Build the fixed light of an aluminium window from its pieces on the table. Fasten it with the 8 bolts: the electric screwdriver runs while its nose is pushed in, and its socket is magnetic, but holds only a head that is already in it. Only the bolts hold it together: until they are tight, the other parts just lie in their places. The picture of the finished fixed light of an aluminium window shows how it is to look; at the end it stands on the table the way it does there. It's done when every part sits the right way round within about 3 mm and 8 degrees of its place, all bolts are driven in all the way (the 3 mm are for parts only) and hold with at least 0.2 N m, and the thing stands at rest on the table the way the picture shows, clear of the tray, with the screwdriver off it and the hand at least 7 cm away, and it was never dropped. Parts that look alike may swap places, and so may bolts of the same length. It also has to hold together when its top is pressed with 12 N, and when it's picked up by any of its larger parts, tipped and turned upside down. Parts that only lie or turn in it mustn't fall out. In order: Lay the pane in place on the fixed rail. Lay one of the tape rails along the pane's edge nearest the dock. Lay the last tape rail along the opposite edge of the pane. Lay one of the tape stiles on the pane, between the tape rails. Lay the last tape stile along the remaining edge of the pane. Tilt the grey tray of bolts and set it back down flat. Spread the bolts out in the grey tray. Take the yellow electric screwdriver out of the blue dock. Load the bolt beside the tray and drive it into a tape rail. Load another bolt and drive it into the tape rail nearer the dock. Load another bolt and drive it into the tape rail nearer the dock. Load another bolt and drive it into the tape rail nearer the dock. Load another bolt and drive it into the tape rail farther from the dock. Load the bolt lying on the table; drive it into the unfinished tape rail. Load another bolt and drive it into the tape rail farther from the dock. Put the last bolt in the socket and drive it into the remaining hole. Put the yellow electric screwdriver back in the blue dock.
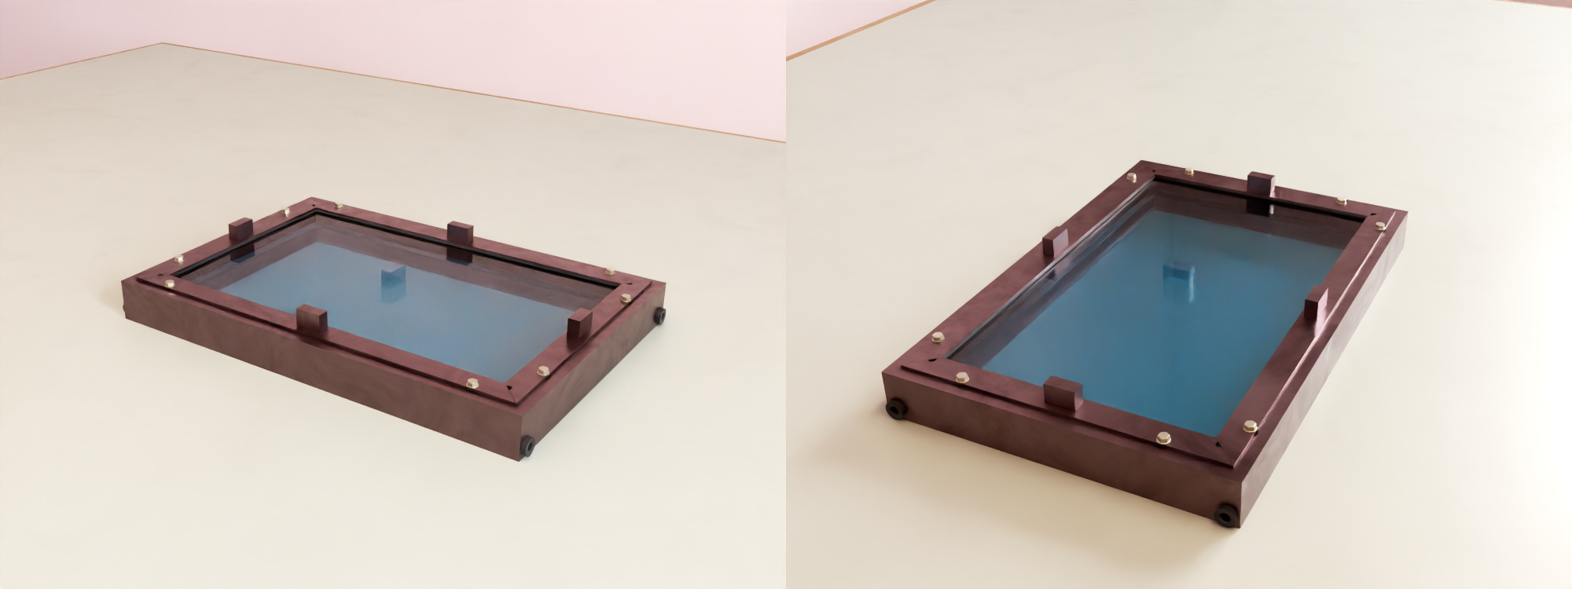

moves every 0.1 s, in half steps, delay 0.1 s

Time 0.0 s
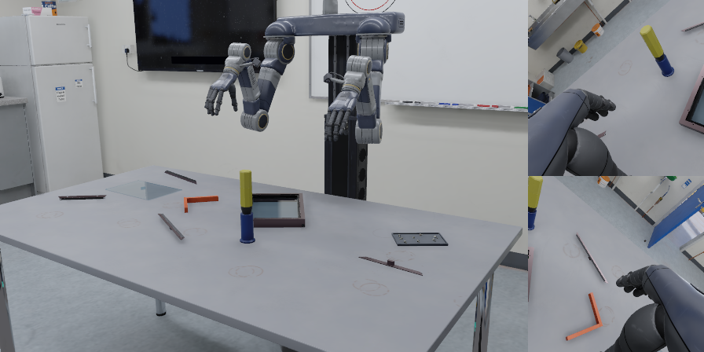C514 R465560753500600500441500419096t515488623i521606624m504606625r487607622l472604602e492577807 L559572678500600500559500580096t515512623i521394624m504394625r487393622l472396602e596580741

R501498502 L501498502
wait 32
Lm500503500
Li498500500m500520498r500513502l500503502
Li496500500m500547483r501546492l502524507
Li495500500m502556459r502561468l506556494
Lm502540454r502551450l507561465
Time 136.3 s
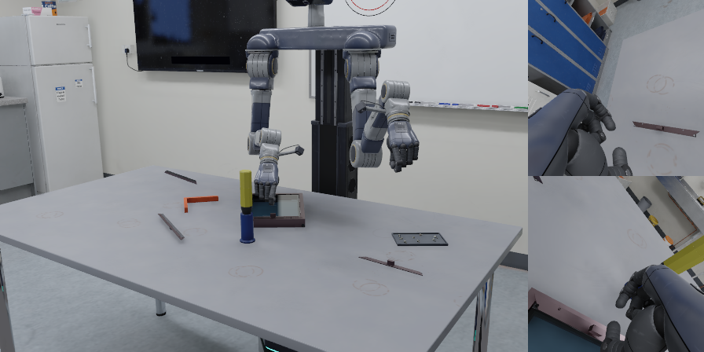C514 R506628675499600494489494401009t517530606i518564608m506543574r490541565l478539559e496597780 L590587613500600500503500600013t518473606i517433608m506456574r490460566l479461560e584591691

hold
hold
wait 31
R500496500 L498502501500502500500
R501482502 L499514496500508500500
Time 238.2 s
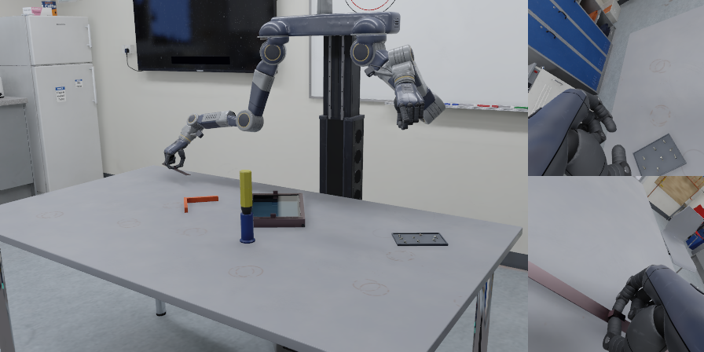C514 R399632844494600497415494448000t518535606i519554608m507544567r490542559l479541553e486581821 L603565649501600500502500600009t517470607i518436607m506456574r490460566l478461559e644558726

R502420499
R501436502
R500454503
R500472503
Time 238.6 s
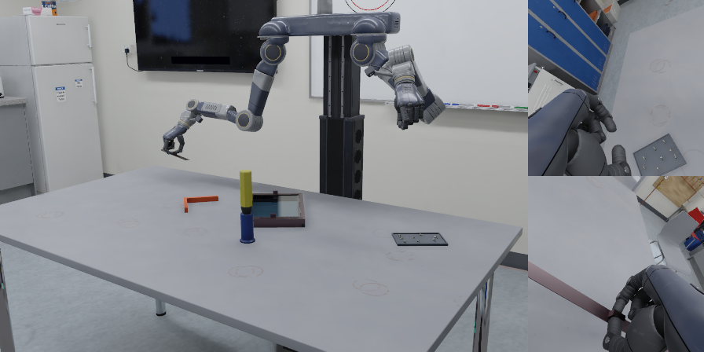C514 R399619844494600497414494449000t518535606i519554608m507544567r490542559l479541553e486580821 L603565649500600500502500600009t517470607i518436607m506456574r490460566l478461559e644558726

R501488502
hold
R501500502
hold
Rt501503499
B499501500
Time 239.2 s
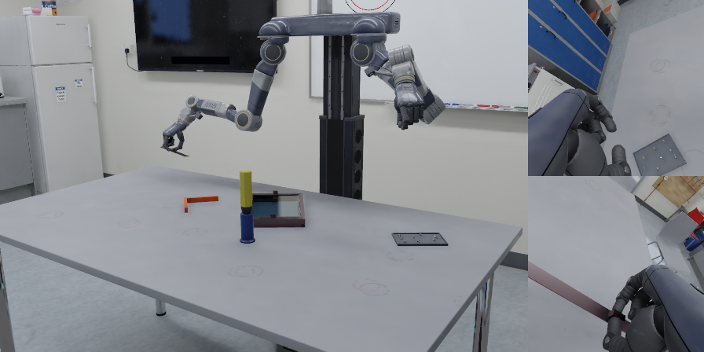C514 R399617844495600497415494448000t518535606i519554608m507544567r490542559l479541553e485580821 L603565649500600500502500600009t517470607i518436607m506456574r490460566l478461559e644558726

B495508500
Rt500503499 B487520500
B478532500
B473540500
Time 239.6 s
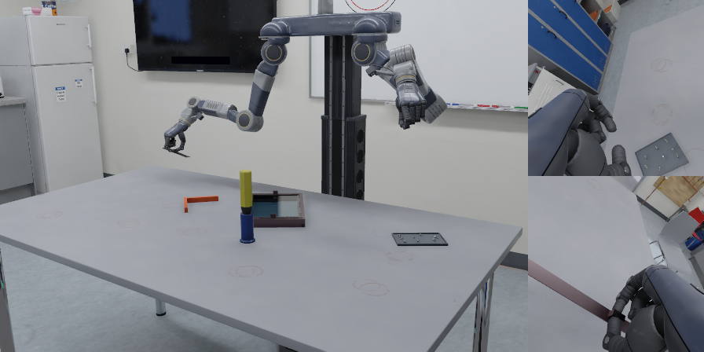C514 R402618843495600497415495448000t518535606i519554608m507544567r490542559l479541553e489580821 L606564649501600500502500600009t517470607i518436607m506456574r490460566l478461559e649558725

B471543500
B473540500
B479531500
B489517500
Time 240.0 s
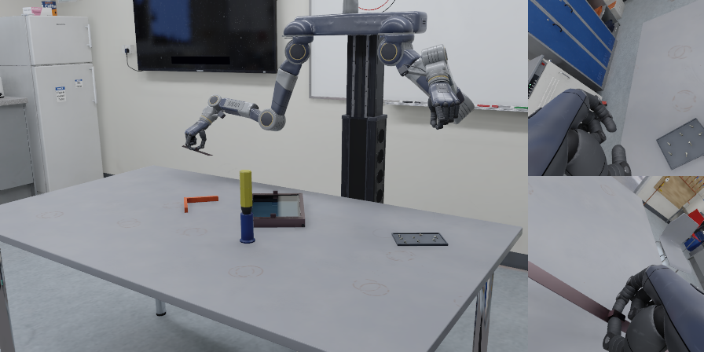C514 R426616843494600497415493448000t518535606i519554608m507544567r490542559l479541553e511580820 L631565648500600500501500600009t517470607i518436607m506456574r490460566l478461559e670558725

hold
hold
hold
hold
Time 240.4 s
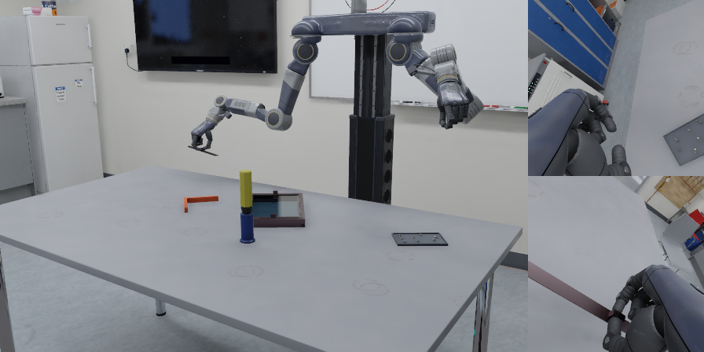C514 R429617842495600497414494448000t518535606i519554608m507544567r490542559l479541553e516580820 L633564648501600500502500600009t517470607i518436607m506456574r490460566l478461559e675558724

hold
hold
hold
hold
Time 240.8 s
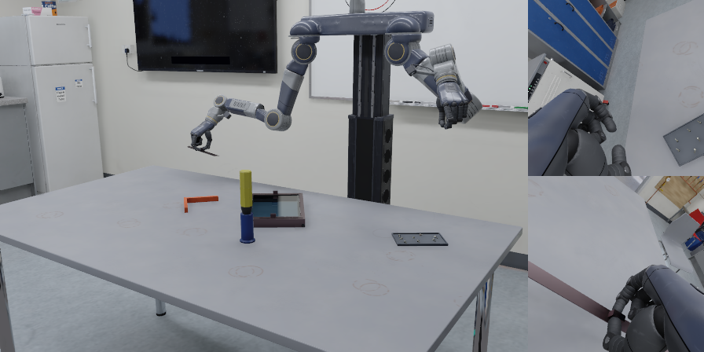C514 R430616842494600497415494448000t518535606i519554608m507544567r490542559l479541553e516580820 L635565648500600500502500600009t517470607i518436607m506456574r490460566l478461559e675558725

hold
hold
hold
Rt501503499
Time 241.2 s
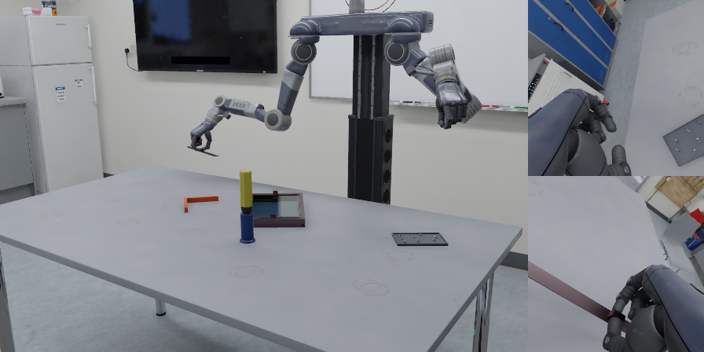C514 R430617842495600497415494448000t518535606i519554608m507544567r490542559l479541553e516580820 L634565648501600500502500600009t517470607i518436607m506456574r490460566l478461559e675558724

R504498499
R511500488500502500500
R523502471500504500500
R537504448500506500500
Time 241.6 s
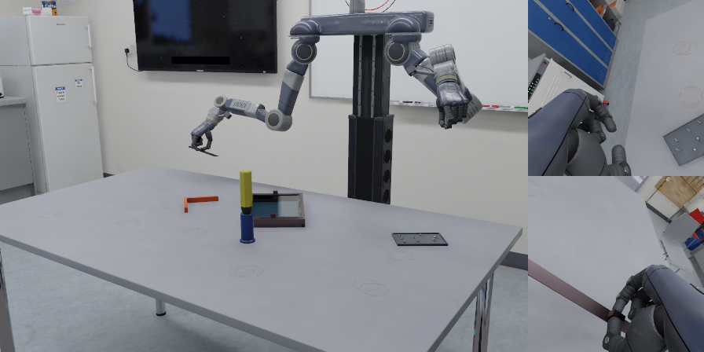C514 R431617841495600497414494449000t518535606i519554608m507544567r490542559l479541553e517581819 L635565648500600500502500600009t517470607i518436607m506456574r490460566l478461559e675558724

R550506432500508500500
R558506423500510500500
R561504417498510501500
R563504416498510501500
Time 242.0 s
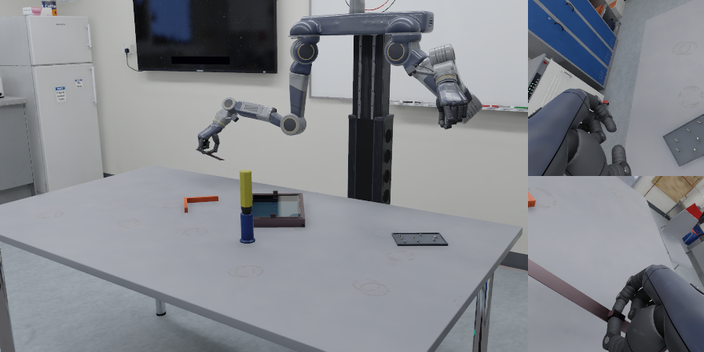C514 R441618827495600498411494454000t518535606i519554608m507544567r490542559l479541553e535585817 L634565648501600500502500600009t517470607i518436607m506456574r490460566l478461559e675558724

R563506416499512498500
R562506415499512498500
R562506415498510501500
R562508415498510501500
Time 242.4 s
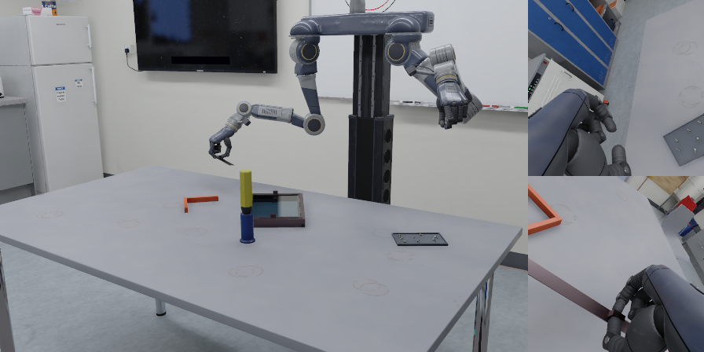C514 R454619808495600498408494462000t518535606i519554608m507544567r490542559l479541553e556584822 L635565648500600500502500600009t517470607i518436607m506456574r490460566l478461559e675558724

R562510415499510498500
R560508413499510498500
R560504413497512500500
R561504417497512500500
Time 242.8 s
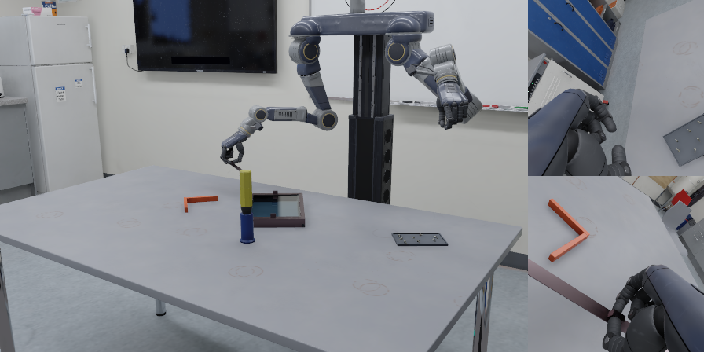C514 R468621789494600499405494469000t518535606i519554608m507544567r490542559l479541553e566581830 L635565648500600500502500600009t517470607i518436607m506456574r490460566l478461559e675558724

R563506419500510500500
R561506420500510500500
R560506422499512498500
R558506420499512498500
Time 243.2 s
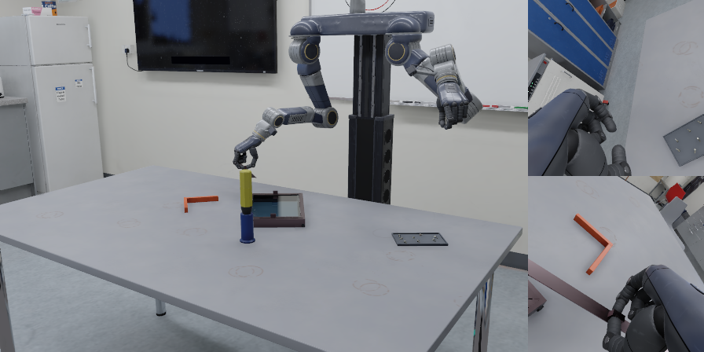C514 R482622770494600499403494476000t518535606i519554608m507544567r490542559l479541553e565581834 L635565648500600500502500600009t517470607i518436607m506456574r490460566l478461559e675558724

R557506419500510500500t500503499
R557508419499510498500
R558510420499512498500
R558508420499512498500
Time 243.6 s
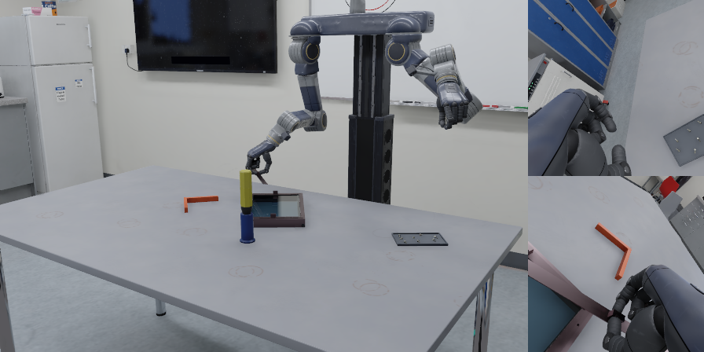C514 R496624750494600499401494486000t518535606i519554608m507544567r490542559l479541553e549585828 L635565648500600500502500600009t517470607i518436607m506456574r490460566l478461559e675558724

R560506419499510498500
R560504419499510498500
R558504420502510499500
R560506419500510497500
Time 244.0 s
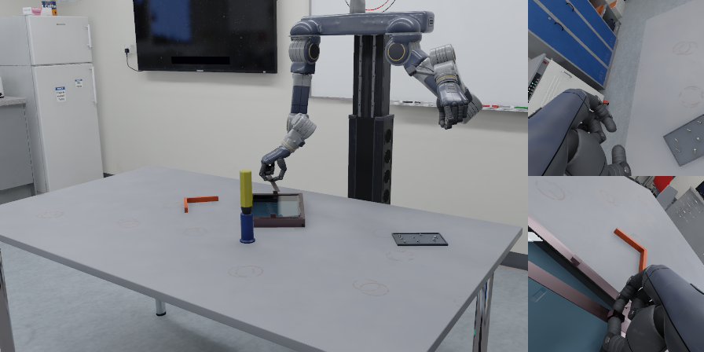C514 R508625734493600499400493493000t518535606i519554608m507544567r490542559l479541553e534584815 L635565648500600500502500600009t517470607i518436607m506456574r490460566l478461559e675558724

R559508417499510498500
R558506423499510498500
R554504431499510498500
R540504448499506498500e514464426
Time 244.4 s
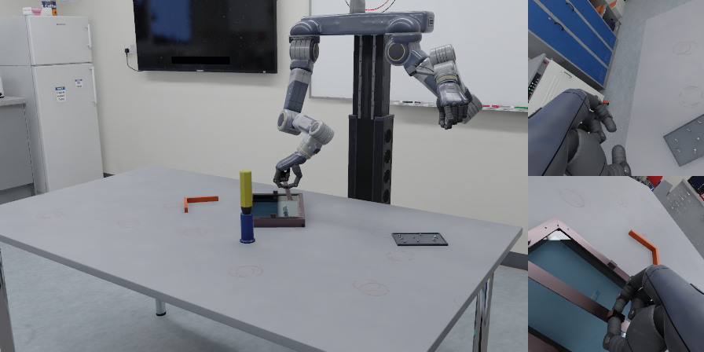C514 R521627716493600501400493501000t518535606i519554608m507544567r490542559l479541553e528578791 L635565648500600500502500600009t517470607i518436607m506456574r490460566l478461559e675558724

R526502468499504498500
R511498485
hold
hold
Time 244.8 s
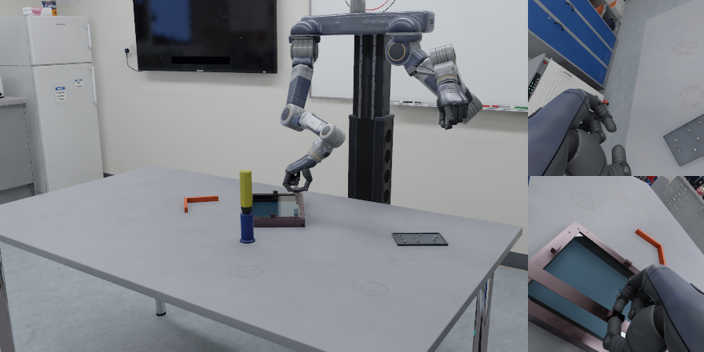C514 R527628707493600500400493505000t518535606i519554608m507544567r490542559l479541553e531572780 L635565648500600500502500600009t517470607i518436607m506456574r490460566l478461559e675558725

hold
hold
hold
hold
hold
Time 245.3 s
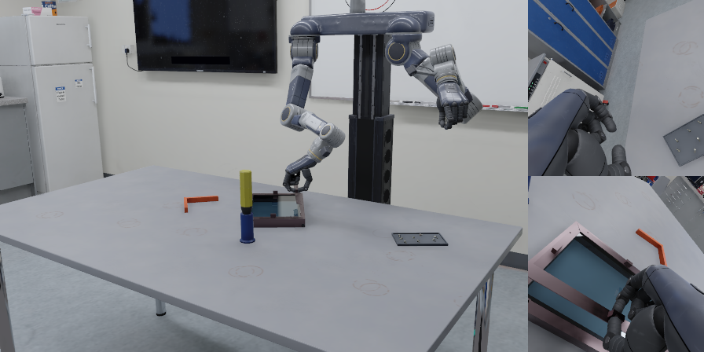C514 R527628707494600500400494505000t518535606i519554608m507544567r490542559l479541553e531572780 L635565648500600500502500600009t517470607i518436607m506456574r490460566l478461559e675558725

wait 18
Rt501503499
hold
hold
hold
hold
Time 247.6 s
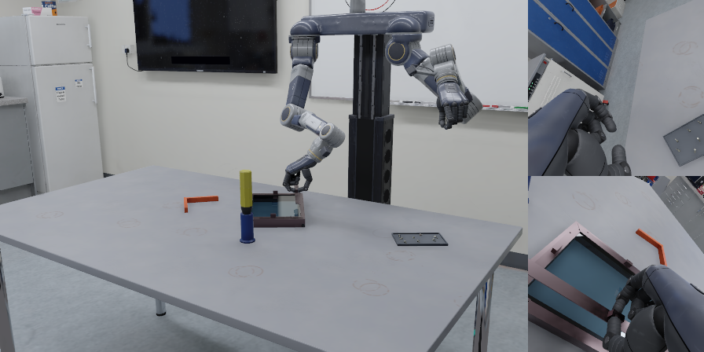C514 R527628707494600500400494505000t518535606i519554608m507544567r490542559l479541553e531572780 L635565648500600500502500600009t517470607i518436607m506456574r490460566l478461559e675558725

R500500503
R504510507500502500500
R513522515
R519534523500502500500
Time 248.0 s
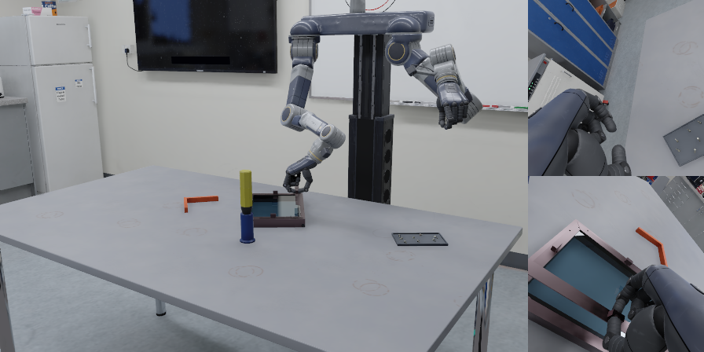C514 R528630709494600500400494506000t518535606i519554608m507544567r490542559l479541553e532573780 L635565648500600500502500600009t517470607i518436607m506456574r490460566l478461559e675558725

R522542526500504500500
R518538521
R510526512
R504514505
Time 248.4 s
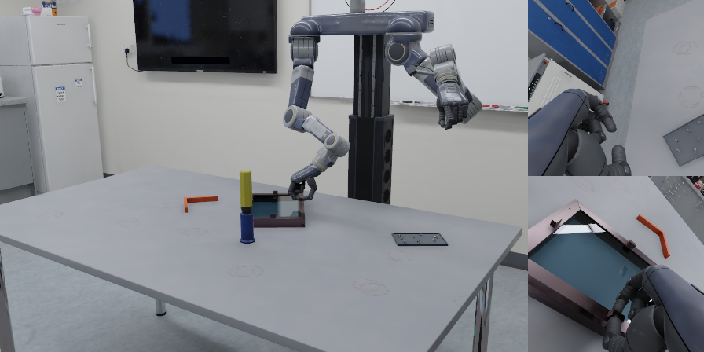C514 R532638712493600501400493507000t518535606i519554608m507544567r490542559l479541553e534574782 L635565648500600500502500600009t517470607i518436607m506456574r490460566l478461559e675558725

hold
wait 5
R500500503
hold
hold
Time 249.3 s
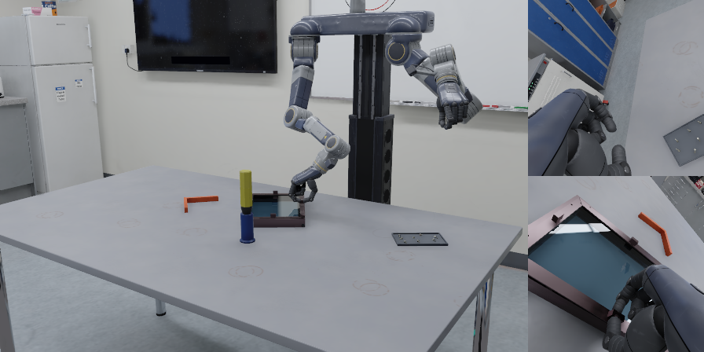C514 R532639712494600501400494507000t518535606i519554608m507544567r490542559l479541553e534574782 L635565648500600500502500600009t517470607i518436607m506456574r490460566l478461559e675558725

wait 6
R497500503500498500500
R497502503
R500506503500498500500
R500506503
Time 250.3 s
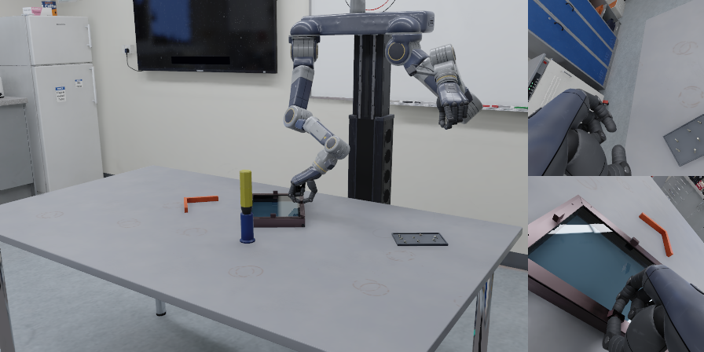C514 R532640712494600501400494506000t518535606i519554608m507544567r490542559l479541553e534574782 L635565648500600500502500600009t517470607i518436607m506456574r490460566l478461559e675558725

R495502504
R493500504
R491500502
R491500502t500503499
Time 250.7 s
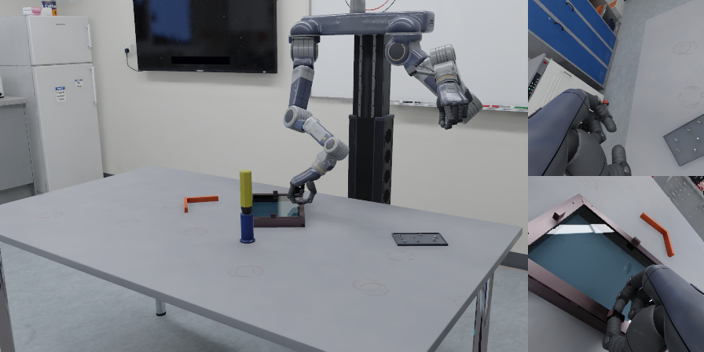C514 R531640712494600501400494506000t518535606i519554608m507544567r490542559l479541553e534574782 L635565648500600500502500600009t517470607i518436607m506456574r490460566l478461559e675558725

R493500504
R494500502
R494500502
hold
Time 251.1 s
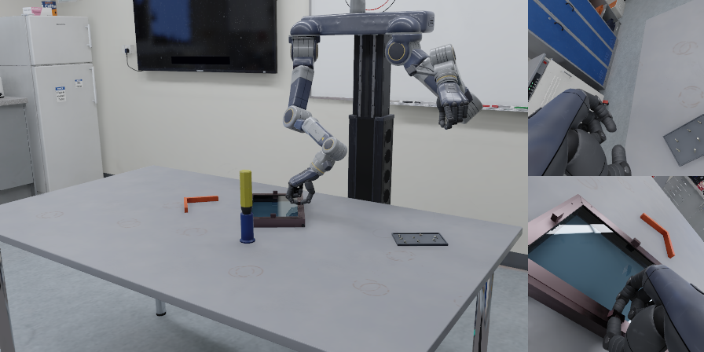C514 R530641712494600501400494506000t518535606i519554608m507544567r490542559l479541553e534574782 L635565648500600500502500600009t517470607i518436607m506456574r490460566l478461559e675558725

hold
hold
R500500503
hold
R501500502t500504498
